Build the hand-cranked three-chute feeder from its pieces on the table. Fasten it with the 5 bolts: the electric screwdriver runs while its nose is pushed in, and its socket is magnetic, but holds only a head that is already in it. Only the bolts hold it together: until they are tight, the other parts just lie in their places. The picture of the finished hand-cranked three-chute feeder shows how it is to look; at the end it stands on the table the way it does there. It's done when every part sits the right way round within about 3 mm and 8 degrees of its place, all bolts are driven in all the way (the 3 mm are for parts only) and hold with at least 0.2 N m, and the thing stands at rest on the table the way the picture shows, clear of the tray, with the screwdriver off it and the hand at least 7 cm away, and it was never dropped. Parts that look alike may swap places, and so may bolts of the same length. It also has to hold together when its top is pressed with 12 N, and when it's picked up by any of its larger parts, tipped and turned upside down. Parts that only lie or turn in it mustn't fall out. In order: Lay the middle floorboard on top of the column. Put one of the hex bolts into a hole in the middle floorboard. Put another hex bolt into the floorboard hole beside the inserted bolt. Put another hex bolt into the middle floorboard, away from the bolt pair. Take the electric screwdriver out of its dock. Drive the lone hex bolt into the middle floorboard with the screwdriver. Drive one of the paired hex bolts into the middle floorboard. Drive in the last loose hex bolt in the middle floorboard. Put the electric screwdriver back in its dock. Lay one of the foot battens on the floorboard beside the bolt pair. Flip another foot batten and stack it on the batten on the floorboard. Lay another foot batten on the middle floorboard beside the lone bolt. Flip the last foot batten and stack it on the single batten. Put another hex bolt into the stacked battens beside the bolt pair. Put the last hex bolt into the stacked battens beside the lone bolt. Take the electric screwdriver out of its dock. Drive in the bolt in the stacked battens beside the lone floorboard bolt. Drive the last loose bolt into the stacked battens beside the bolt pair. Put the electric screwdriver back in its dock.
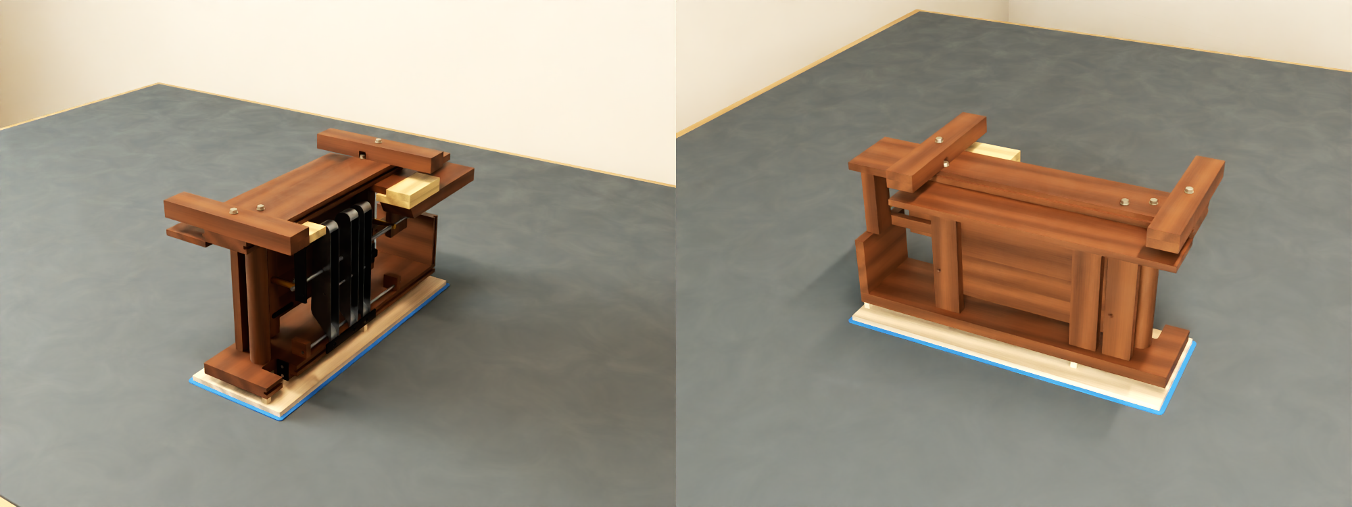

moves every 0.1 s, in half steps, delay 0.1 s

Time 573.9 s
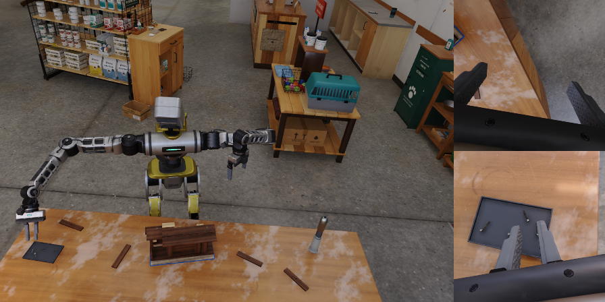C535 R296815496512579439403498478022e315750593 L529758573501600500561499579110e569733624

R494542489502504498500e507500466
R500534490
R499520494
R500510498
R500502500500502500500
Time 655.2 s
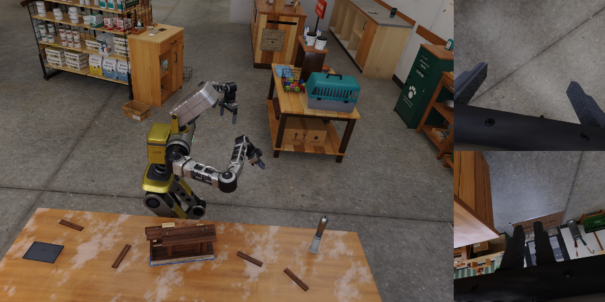C535 R569776612563577505499494600014e516743540 L516758704499600501438499578110e476732756

hold
R500500500
hold
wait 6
B505500500
B516500500
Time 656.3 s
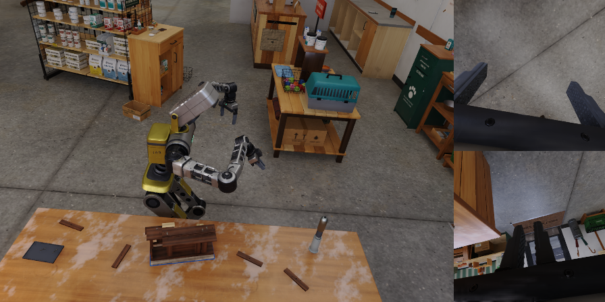C535 R569776611563577505500494600014e516743540 L516758704500600501438499578110e476732755

B528500500
B539500501
B549500501
B557500501
B562500500
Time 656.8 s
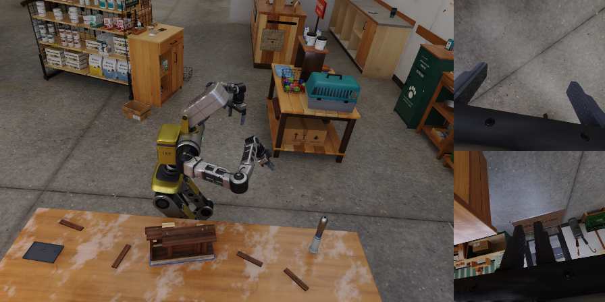C535 R585776611564577505500494600014e532743539 L532758704500600501437499578110e492732755

B564500501
B565500501
R500500502 B563500501
B560500500
L498500500 B553500501
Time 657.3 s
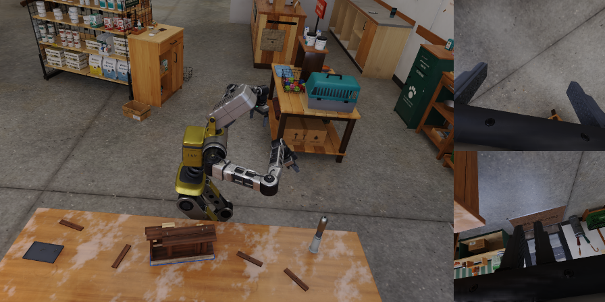C535 R623776611563577505500494600014e574743538 L570758703499600501437499578110e533732754

B545500501
B535500500
R498498498 B524500500
B512500500
R495498497 L500498498 B503500495
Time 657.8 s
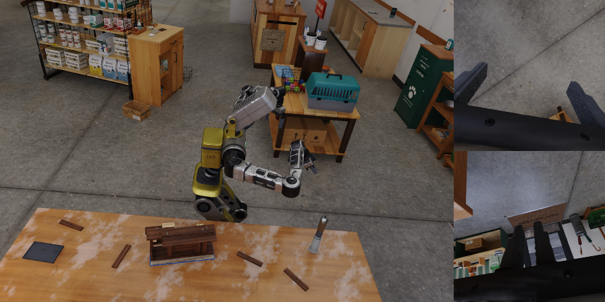C535 R643776610563577505500494600014e590743538 L590758702499600501437499578110e549732754

R495498485500504500500 L506498491500504500500 B499500481
R494500462500508500500 L520500478500508500500 B499500463
R491500445500512500500 L530500465500512500500 B501500448
R487500444500512500500 L529500462500512500500 B501500440
R485500458500510500500 L520500469500510500500 B501500439
